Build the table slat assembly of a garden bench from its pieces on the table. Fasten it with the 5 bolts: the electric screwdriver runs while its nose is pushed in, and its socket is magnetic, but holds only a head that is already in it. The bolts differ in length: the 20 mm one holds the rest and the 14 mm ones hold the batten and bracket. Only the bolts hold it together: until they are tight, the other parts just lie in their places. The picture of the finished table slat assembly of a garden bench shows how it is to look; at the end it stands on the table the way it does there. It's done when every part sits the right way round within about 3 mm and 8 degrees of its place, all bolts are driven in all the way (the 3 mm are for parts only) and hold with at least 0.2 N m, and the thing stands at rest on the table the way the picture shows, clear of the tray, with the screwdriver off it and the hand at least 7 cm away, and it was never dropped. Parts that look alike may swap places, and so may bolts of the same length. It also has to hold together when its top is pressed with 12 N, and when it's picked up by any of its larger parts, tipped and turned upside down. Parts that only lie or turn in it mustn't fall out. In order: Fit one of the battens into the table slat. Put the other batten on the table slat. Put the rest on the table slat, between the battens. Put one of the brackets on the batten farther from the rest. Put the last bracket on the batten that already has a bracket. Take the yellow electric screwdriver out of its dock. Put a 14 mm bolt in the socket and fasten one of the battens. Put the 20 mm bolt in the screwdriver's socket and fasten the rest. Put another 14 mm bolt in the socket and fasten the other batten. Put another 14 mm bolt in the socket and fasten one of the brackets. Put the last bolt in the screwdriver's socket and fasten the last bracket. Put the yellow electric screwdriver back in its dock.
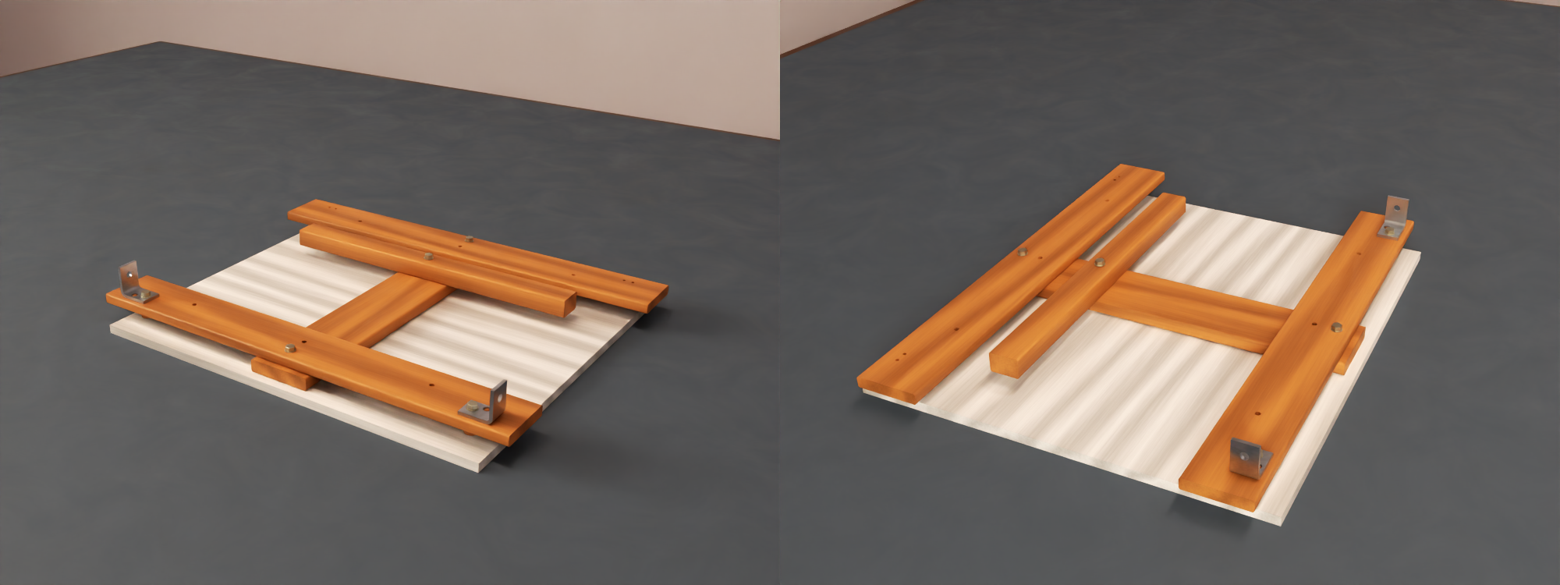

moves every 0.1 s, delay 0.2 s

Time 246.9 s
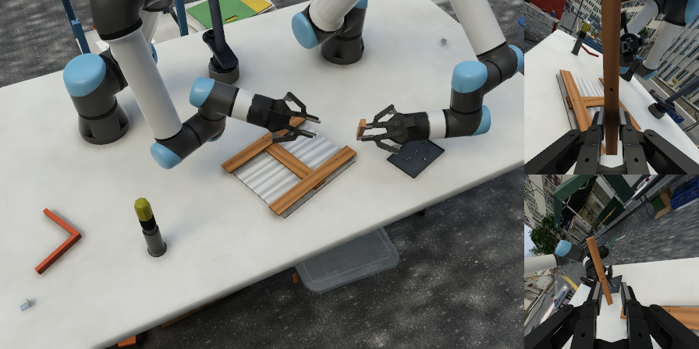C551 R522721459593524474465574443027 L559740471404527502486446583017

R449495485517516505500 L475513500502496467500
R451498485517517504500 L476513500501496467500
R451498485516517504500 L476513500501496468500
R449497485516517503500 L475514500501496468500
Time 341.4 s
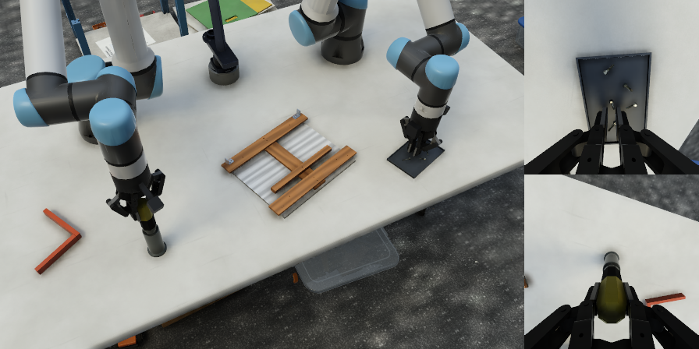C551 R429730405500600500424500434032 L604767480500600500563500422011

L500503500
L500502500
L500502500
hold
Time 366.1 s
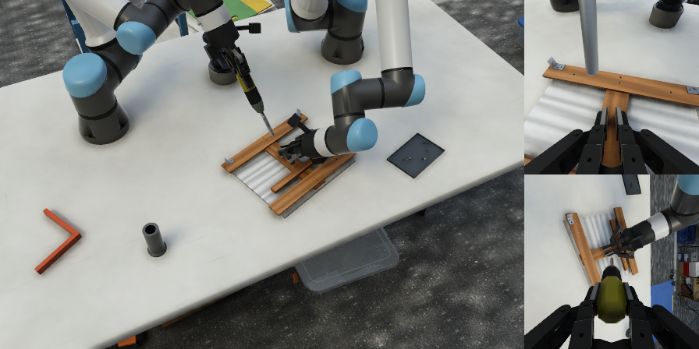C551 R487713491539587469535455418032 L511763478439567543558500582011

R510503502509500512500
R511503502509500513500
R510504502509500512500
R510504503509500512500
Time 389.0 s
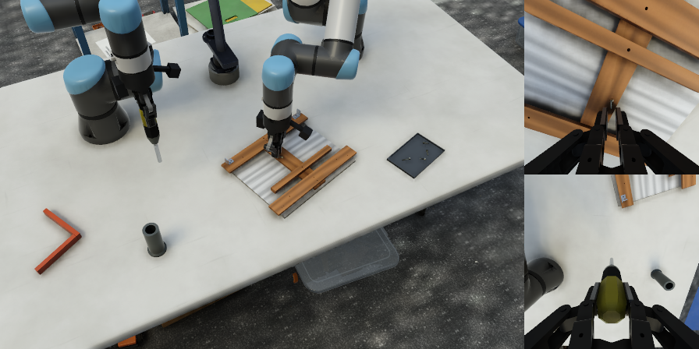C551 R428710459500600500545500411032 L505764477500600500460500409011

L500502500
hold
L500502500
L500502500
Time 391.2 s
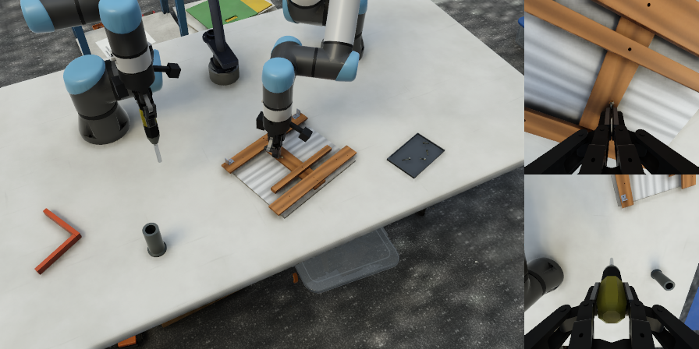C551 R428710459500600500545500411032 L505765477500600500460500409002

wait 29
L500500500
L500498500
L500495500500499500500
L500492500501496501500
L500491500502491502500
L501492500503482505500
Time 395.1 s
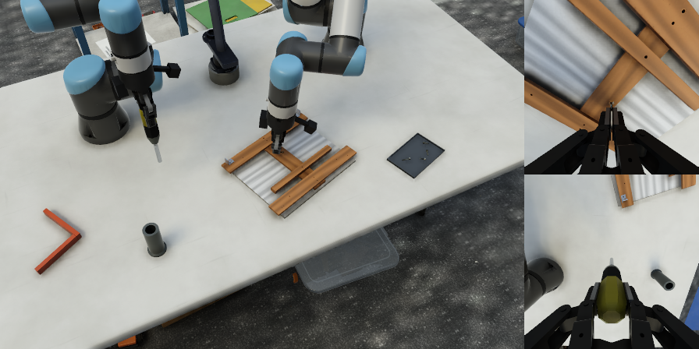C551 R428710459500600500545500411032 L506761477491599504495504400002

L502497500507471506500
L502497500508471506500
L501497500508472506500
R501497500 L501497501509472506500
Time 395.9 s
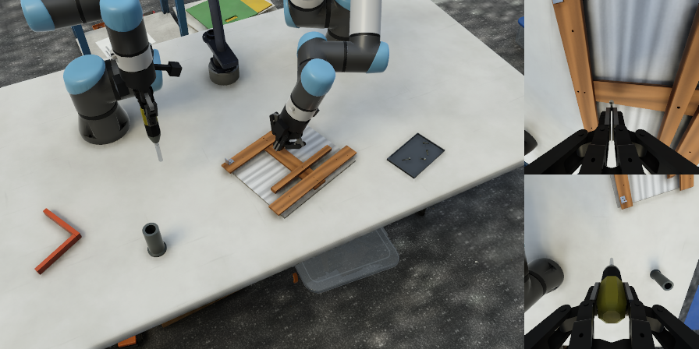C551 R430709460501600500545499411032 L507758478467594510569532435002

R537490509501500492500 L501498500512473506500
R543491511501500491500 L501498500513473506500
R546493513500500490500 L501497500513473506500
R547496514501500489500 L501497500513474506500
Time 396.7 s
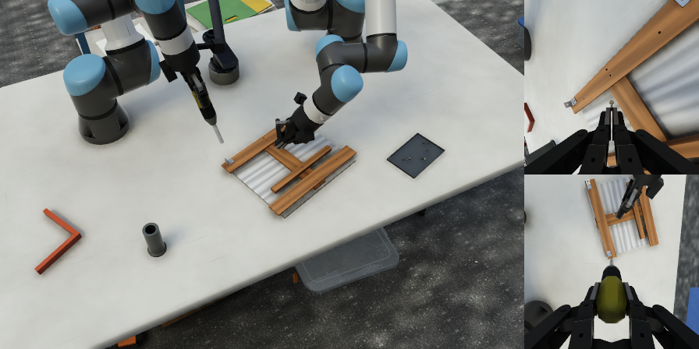C551 R465704469526596501543489411032 L508756478444582509582554520002

R541504512501500490500 L501497500516476507500
R534505509500500492500 L501497500517476507500
R524506506500500494500 L501497500518476507500
R515506503 L501497500518477507500
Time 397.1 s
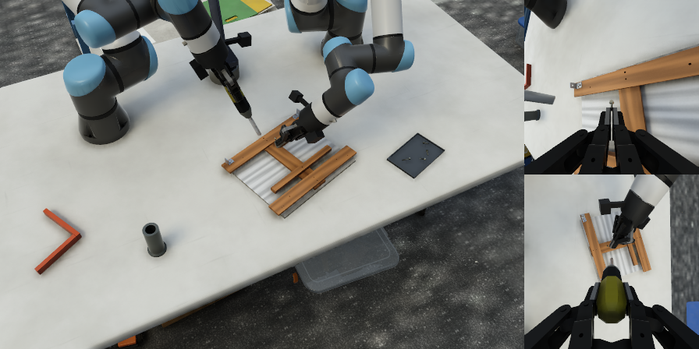C551 R483706475538593502542485410032 L508755478434575506562550561002

R508506502 L502497500518477508500
R503505501 L501497500519478508500
R501503500 L501497500519479508500
L500497500520479508500
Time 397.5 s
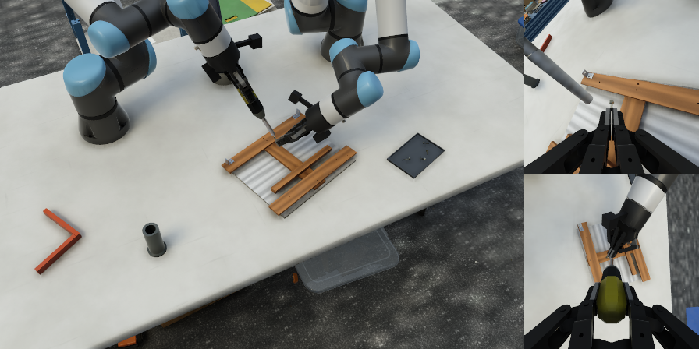C551 R487708476540592502541484410032 L509753478425566501530534589002

L500496500519480509500
L500496499516483508500
L500497500513487506500
L500497500509492504500
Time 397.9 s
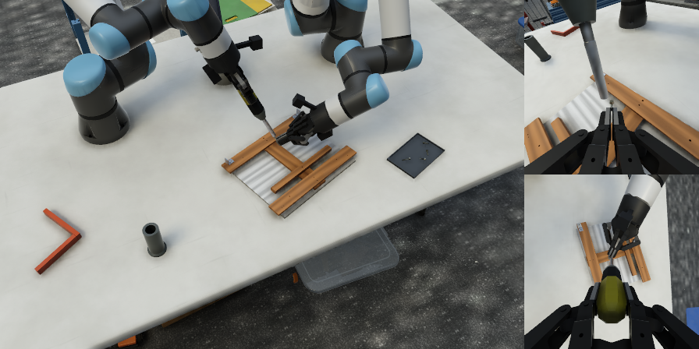C551 R487709476540591502541484410032 L509752478418557495500509600002

L500497500504496503500
L500498500501498501500
hold
R500499500500500499500
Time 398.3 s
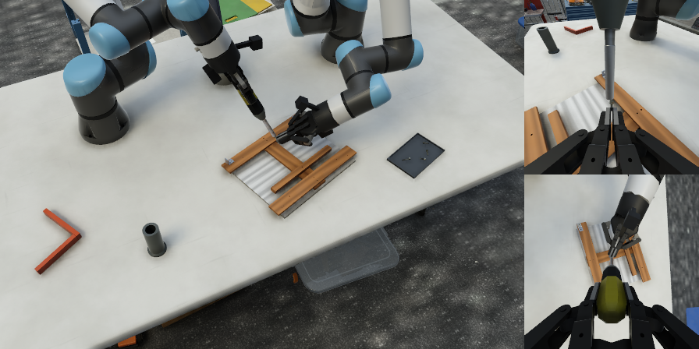C551 R487709476540591502541484410032 L509750478416554493491500600002

hold
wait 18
L500499499
L501498498
L500497498
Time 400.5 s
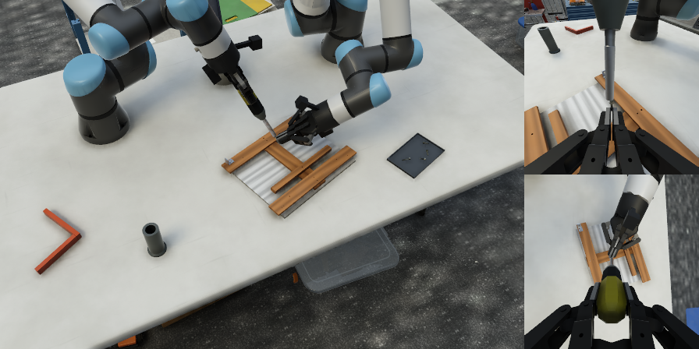C551 R487709476541591502541484410032 L509750478416554493491500600002

L499497499
L499498500
L499498500
L499498500
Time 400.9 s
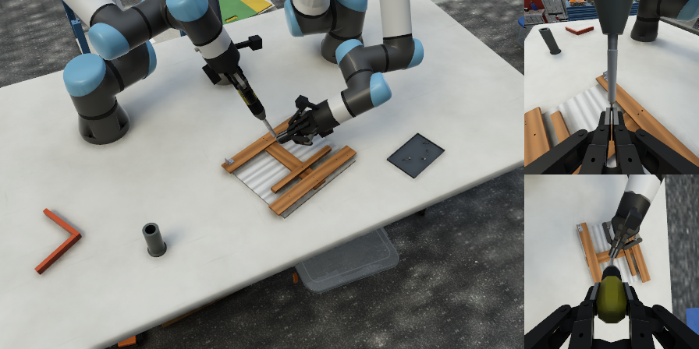C551 R487709476541591502541484410032 L509749477416554493491500600002

R500499500500501500500 L499498500
R500500500502505500500
R500500500504509500500
R501500500505511500500
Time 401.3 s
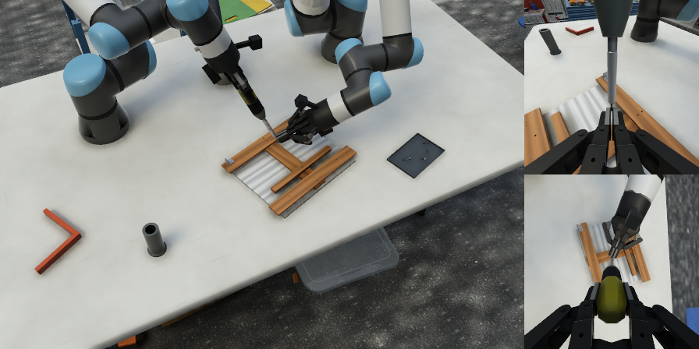C551 R487709476540591502540485410032 L509749477416554493491500600002

R501500500505511500500
R501500500505512500500
R500499500504511500500 L500501500
R500499500500499500500 L500500500
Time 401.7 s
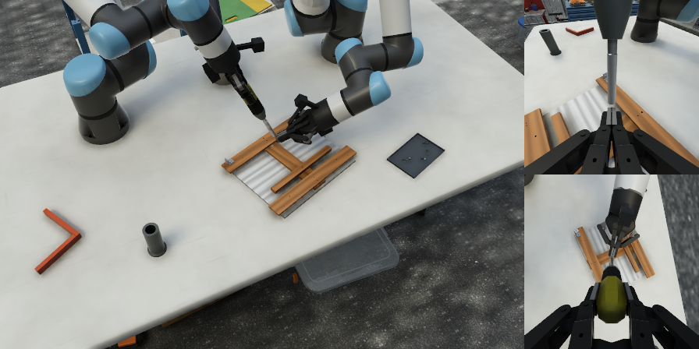C551 R487709476540591503525492403032 L508749477416554493491500600000

hold
hold
hold
hold
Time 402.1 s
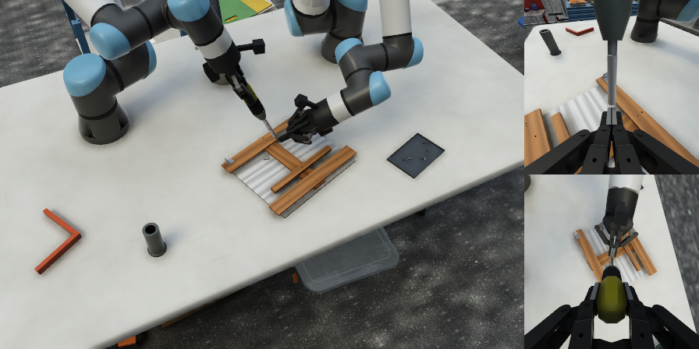C551 R487709476540592503523493403032 L508748477416554493491500600000

hold
L500500500500500500514
L501500500500500500511
L502500500
L504500500
L506501501
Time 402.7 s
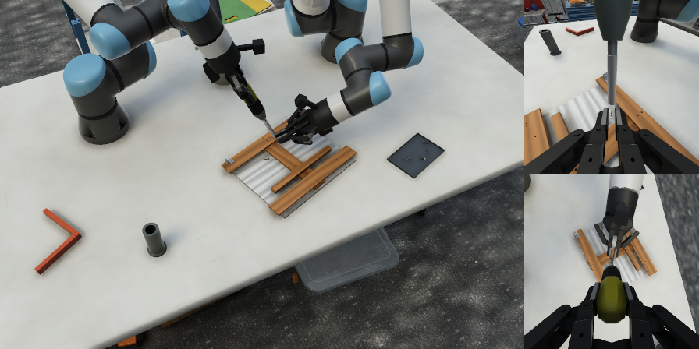C551 R487709476540592503523493403032 L509749477416554493491500600010

L508502501
L508503501
L507504501
L504505500
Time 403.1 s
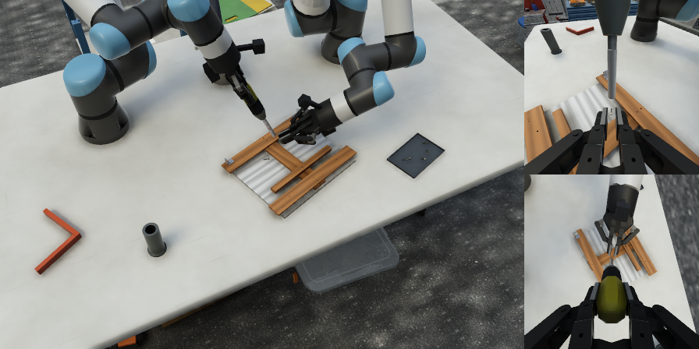C551 R487709476540592503523493403032 L512749477416554493491500600011

L502504500
L501503500
hold
hold
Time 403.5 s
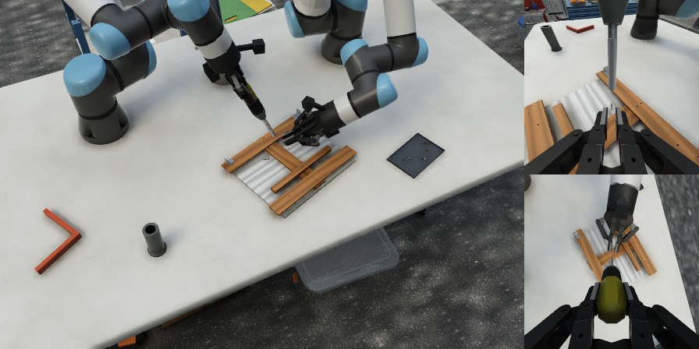C551 R487709476540592503523493403032 L513751478416554493491500600011

L500500500
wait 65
R499498500 L500500500499501499500
R499496500 L499500500497503499500
R496494499 L498500500494507497500
R491491496 L497500500490511495500
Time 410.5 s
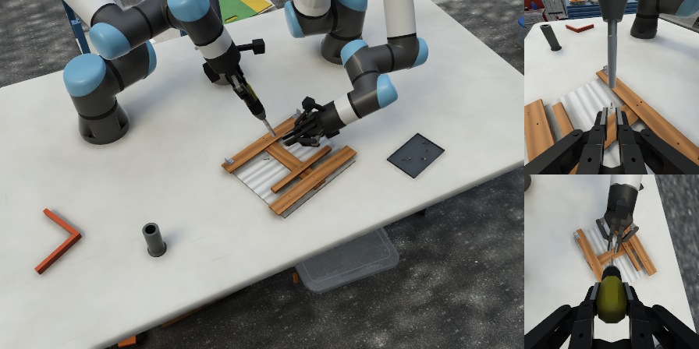C551 R487709476540592503523493403032 L513751478417555493493501600011

R482490492 L497499500486515493500
R472492487 L496500500484519491500
R463496483 L495501500482521490500
R459500482 L494501500481523491500
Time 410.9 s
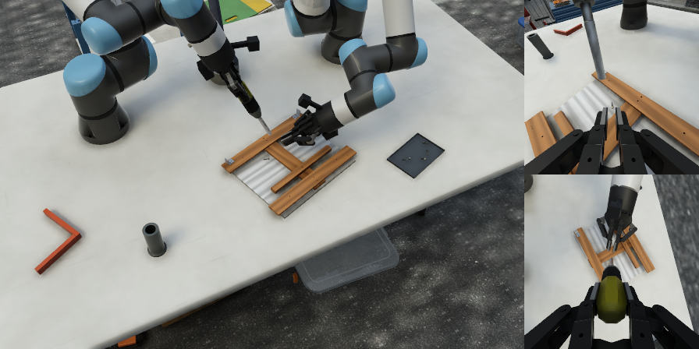C551 R482705473541591503523493403032 L512751478420561498512518598011

R459502481 L494500500482523491500
R458503479 L495500500482524491500
R462504481 L496500500483524492500
R469504485 L495501500483525492500
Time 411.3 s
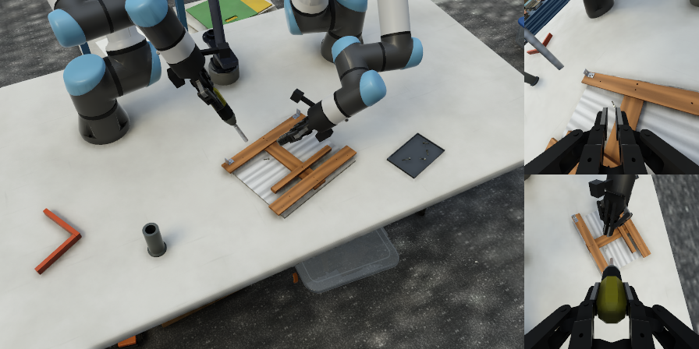C551 R464706465541591503523492403032 L510752478430571506547539579011

R477503489 L495500499484525493500
R484502492 L495500500485525493500
R490501494 L496500500485526493500
R494500497 L495501499485526493500
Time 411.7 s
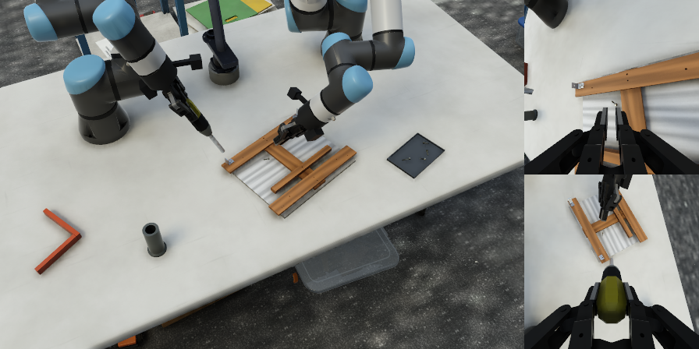C551 R452707459541591502523492403032 L508752477442580511575549544011

L495501499486526493500
L496501500487526494500
L495501499487527494500
L495501499488527494500
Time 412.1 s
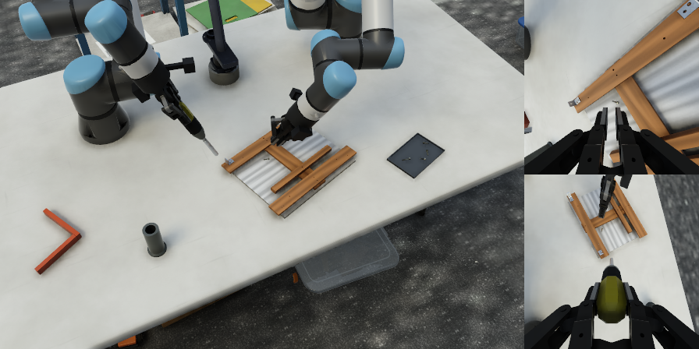C551 R450708458540592503523492403032 L506752477455588513589546500011

L495501500488528493500
L495501500489528493500
L495501499490528494500
L495502499490528494500
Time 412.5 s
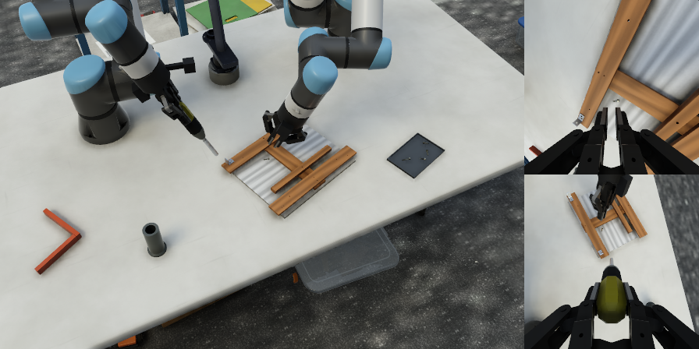C551 R450708458540592503523492403032 L504753477469594512583533456011

L495502499490529493500
L495502499491528493500
L495502500492528493500
L494503500493529493500
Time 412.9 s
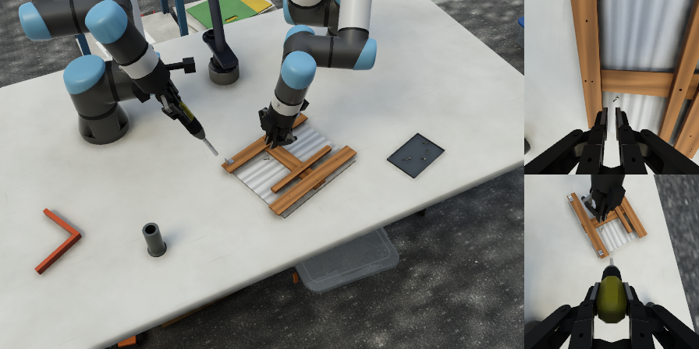C551 R450708458540592503523492403032 L501754476482598509558518420011

L494505499493529492500
L495507499494528492500
L496508500495521494500
L498509500497510497500
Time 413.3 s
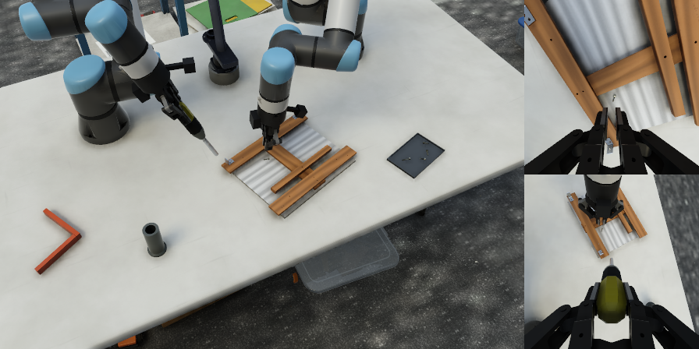C551 R450708458540592503523492403032 L499755476496600503520504402011

L500509500
L501506500500500500500
L500503500
hold
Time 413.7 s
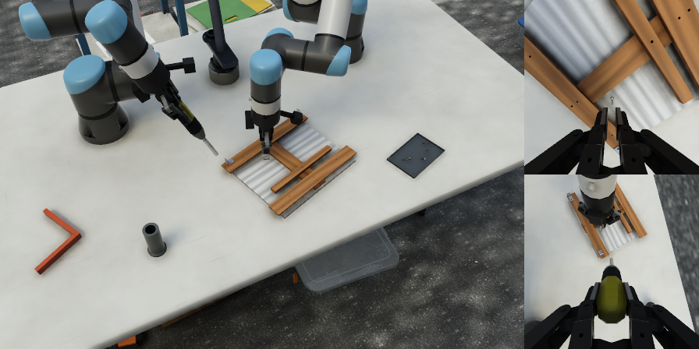C551 R450708458540592503523492403032 L498759476500600500506500400011

hold
hold
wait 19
L500500500500500500506
L500501500
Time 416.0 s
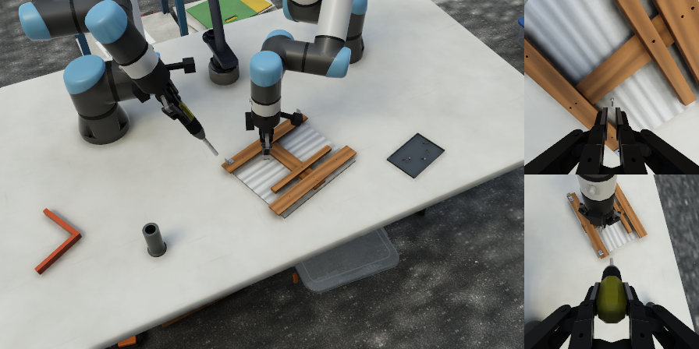C551 R450708458540592503523492403032 L498760476500600500506500400011

L500503500
L500505500500500500497
L500506500
L500508500
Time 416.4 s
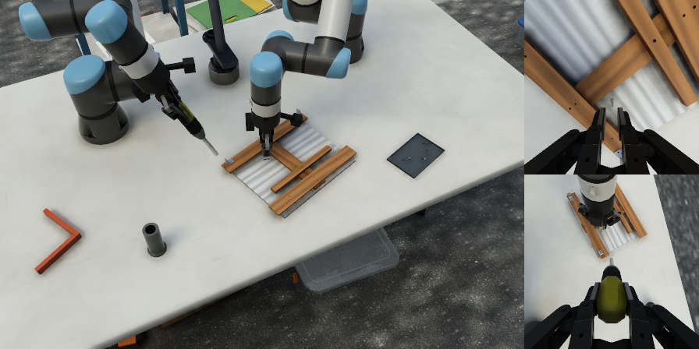C551 R450708458540592503523492403032 L498761476500600500506500400013

L500509499
L500510499500501500500
L500509500
L500507500
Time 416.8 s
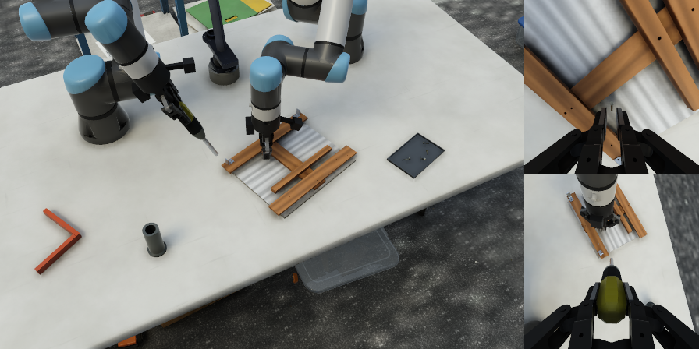C551 R450708458540592502523492403032 L498764476500600500505500400014

L500504500
L500503500
L500502500
L500502500
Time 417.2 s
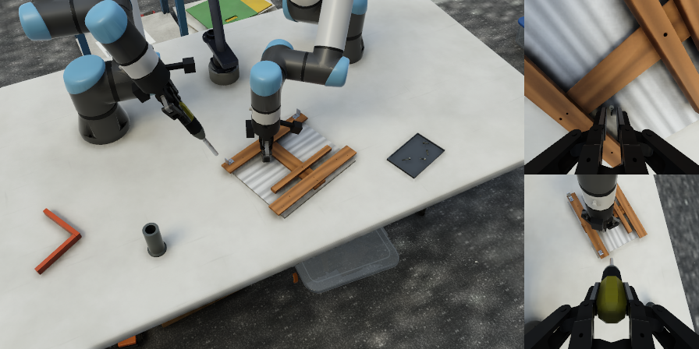C551 R450708458540592503523492403032 L498767476500600500505500400014

L500502500
hold
L500500500500500500486
L500500500
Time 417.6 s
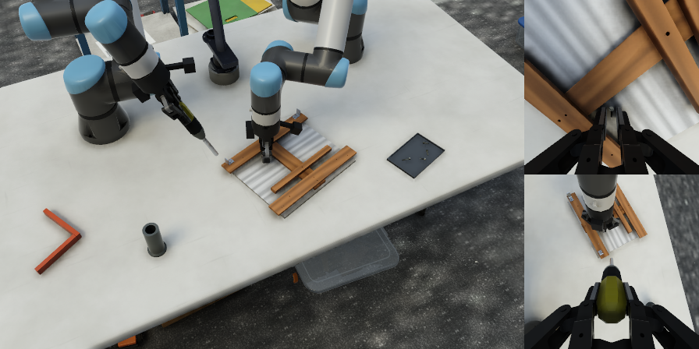C551 R450708458540592503523492403032 L498768476500600500505500400014

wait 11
L500499500
L500496499
L500494497
L501497495
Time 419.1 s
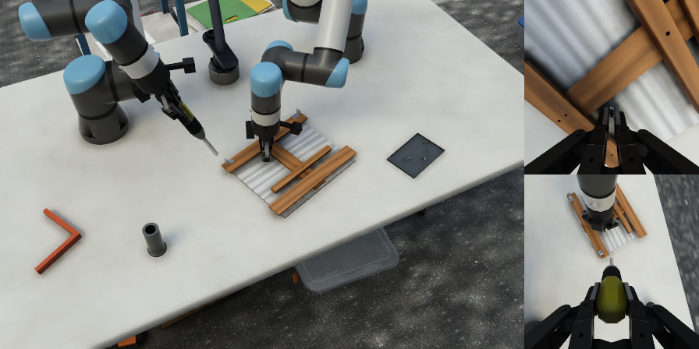C551 R450708458540592503523492403032 L498767476500600500505500400006

L501501493
L501503494
L500503496
L500503499
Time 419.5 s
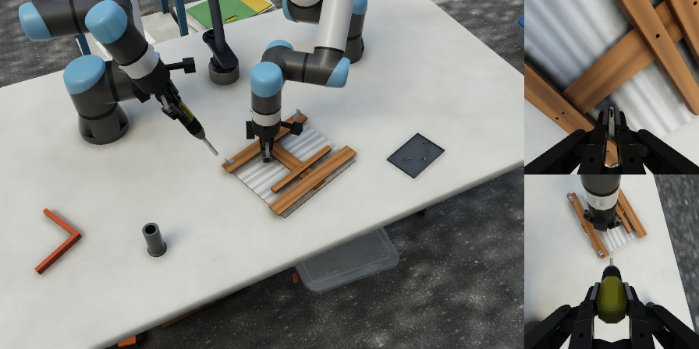C551 R450708458540592502523492403032 L498766473500600500505500400006

L500502500500500500514
L500501500500500500507
hold
L500499500
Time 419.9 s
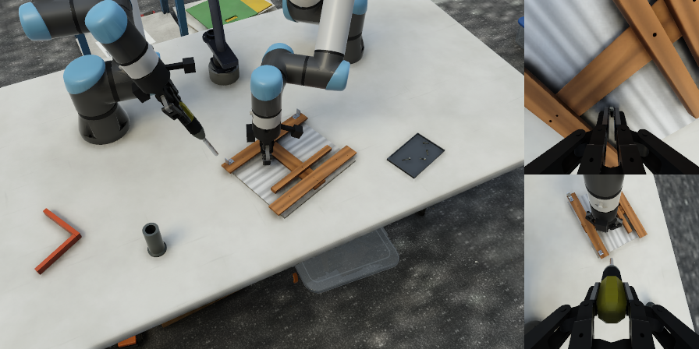C551 R450708458540592503523492403032 L498767473500600500505500400021

L500496500
L499490500
L498485500
L497480500
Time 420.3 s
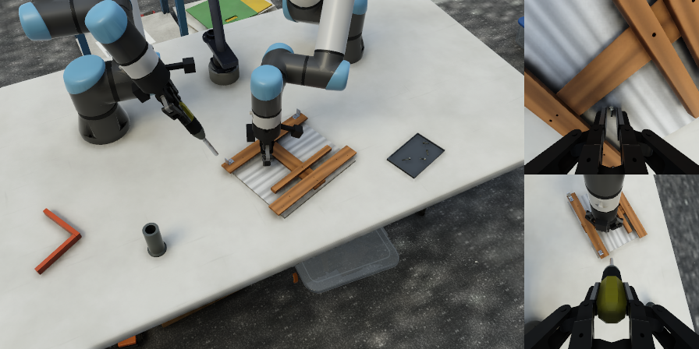C551 R450708458540592503523492403032 L498766473500600500505500400013

L496479500500499500503
L496486499500499500503
L498500500500500500495
L499506500
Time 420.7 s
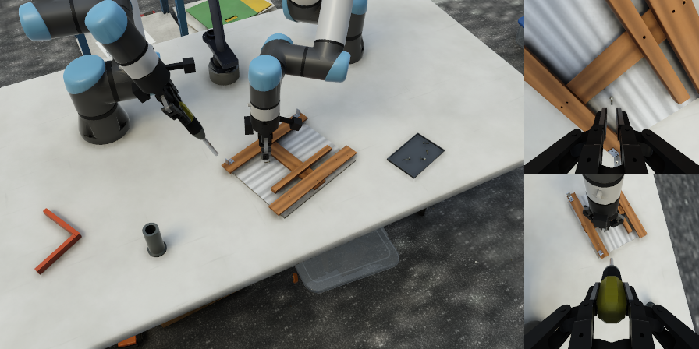C551 R450708458540592503523492403032 L497758473500600499506499400016

L500505500
hold
L500501500
hold
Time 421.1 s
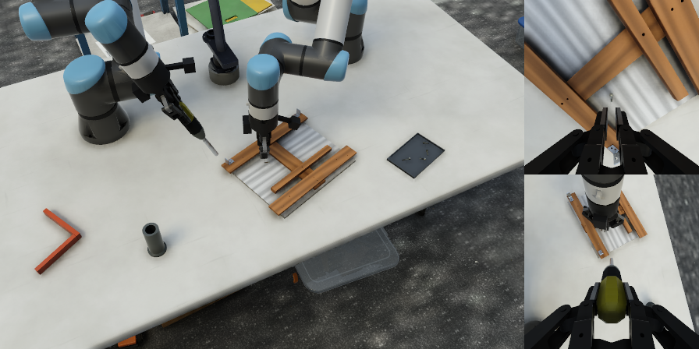C551 R450708458540592503523492403032 L497760473500600500505500400011

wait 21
L500501500
hold
L500503500
L500505500
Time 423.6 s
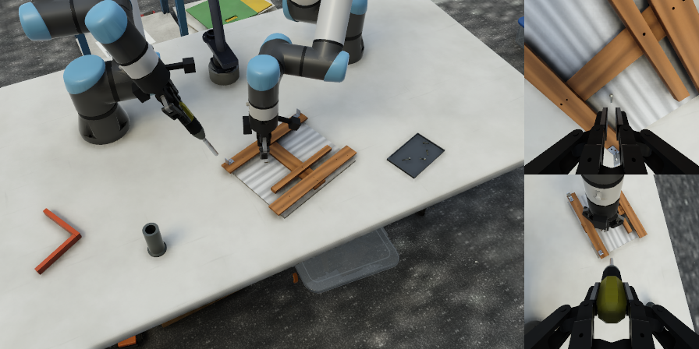C551 R450708458540592503523492403032 L497760473500600500505500400011

L500508500500499500500
L500509500
L500509500
L500509500500499500500
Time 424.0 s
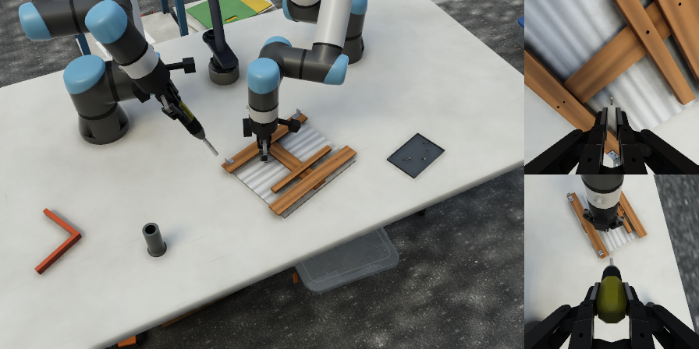C551 R450708458540592502523492403032 L497763473500600500506500400011

L500508500
L500506500
L500504500
hold
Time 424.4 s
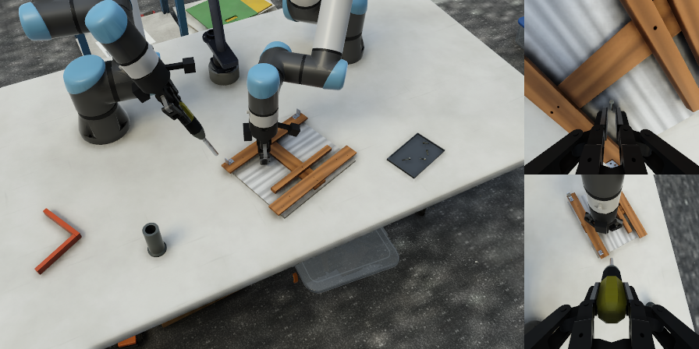C551 R450708458540592502523492403032 L497766473500600500507500400011

L500502500
L500502500
L500502500
L500501500500500500489
